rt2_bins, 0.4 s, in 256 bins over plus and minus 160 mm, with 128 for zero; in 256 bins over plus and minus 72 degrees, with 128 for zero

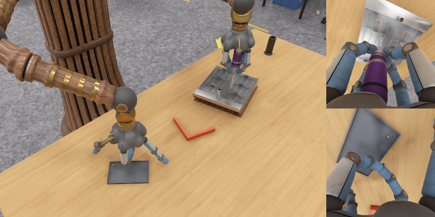R 709 -300 789, 0 -1 -100, -60 80 0, 0, tips 0 -7 163, 133 0 168, 0 7 163, -133 0 168. L 745 251 952, 4 5 -100, -15 -99 -5, 17, tips 0 20 177, 24 0 178, 2 -17 176, -15 1 177. Base. Camera 1260 -660 1630, -53 51 -68, 69 72 0

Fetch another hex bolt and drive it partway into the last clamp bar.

0 124 129 126 128 128 70 255 128 128 128 128 128 128 128 128 128 128 128 128 128 128 128 128 128 128 252 128 128 128 128 128 128 128 128 128 128 128 128 128 128 128
